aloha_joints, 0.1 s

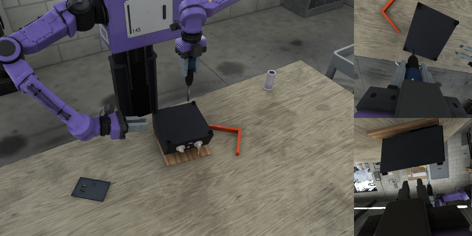R joints 66 76 79 106 11 -54 73, 438 -179 151, 15 96 -22, -99 16 0, 20. L joints 117 26 77 110 -38 -97 109, 405 22 293, 0 -1 -100, 0 -100 1, 34. Torso joints 766. Base. Camera 1193 -460 919, -64 35 -68, 48 88 1
[2.041, 0.448, 1.343, 1.915, -0.662, -1.696, 1.907, 0.36, 1.151, 1.322, 1.380, 1.844, 0.185, -0.940, 1.278, 0.22, 0.766, 0.000, 0.000, 0.000]

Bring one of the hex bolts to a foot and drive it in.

[2.029, 0.562, 1.350, 2.029, -0.680, -1.728, 1.791, 0.00, 1.149, 1.321, 1.380, 1.841, 0.187, -0.942, 1.276, 0.22, 0.766, 0.000, 0.000, 0.000]
